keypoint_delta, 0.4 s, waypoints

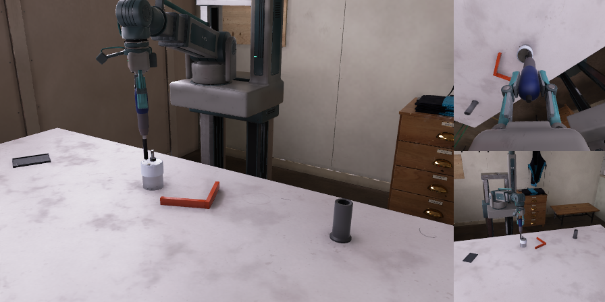R -232 269 1154, 2 100 -1, -28 2 96, 34. Base. Camera 515, 0 34 94, 100 0 0

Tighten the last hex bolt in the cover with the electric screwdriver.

R500502500490501533510500467
